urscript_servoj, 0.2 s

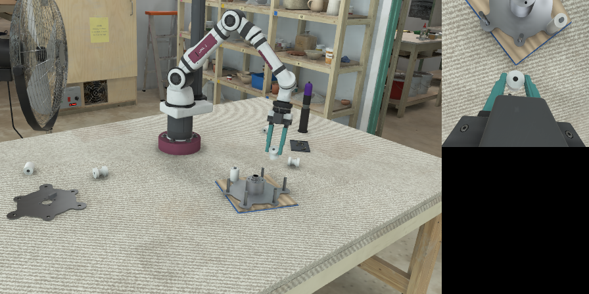R joints -28 36 102 -32 53 89, 382 141 852, 8 -21 -98, -89 -46 3, 35. Camera 1332 -920 1419, -70 60 -37, 63 77 6
servoj([-0.4837, 0.6242, 1.7768, -0.5600, 0.9296, 1.5540])
rq_move(143)

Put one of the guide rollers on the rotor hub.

servoj([-0.5119, 0.6431, 1.7622, -0.7879, 1.0111, 1.7609])
rq_move(171)
